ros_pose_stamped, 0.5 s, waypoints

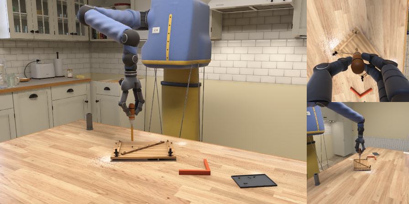R 750 172 214, -3 0 -100, -97 23 3, 19, tips 0 -25 175, 15 18 177, -15 14 176. Base. Camera 1844 990 523, -83 -52 -19, -53 85 0
pose: {position: {x: 0.7499, y: 0.1723, z: 0.2141}, orientation: {x: 0.620, y: -0.784, z: -0.009, w: 0.010}}
gripper: {position: 0.0186}
thumb: {thumb_x: 0.0000, thumb_y: -0.0250, thumb_z: 0.1749}
index: {index_x: 0.0152, index_y: 0.0179, index_z: 0.1769}
middle: {middle_x: -0.0152, middle_y: 0.0143, middle_z: 0.1760}
base: {forward: 0.0000, left: 0.0000, turn_left: 0.000}

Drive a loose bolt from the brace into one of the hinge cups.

pose: {position: {x: 0.7508, y: 0.1644, z: 0.2218}, orientation: {x: 0.620, y: -0.784, z: -0.009, w: 0.010}}
gripper: {position: 0.0038}
thumb: {thumb_x: 0.0000, thumb_y: -0.0052, thumb_z: 0.1673}
index: {index_x: 0.0152, index_y: -0.0010, index_z: 0.1689}
middle: {middle_x: -0.0152, middle_y: 0.0008, middle_z: 0.1706}
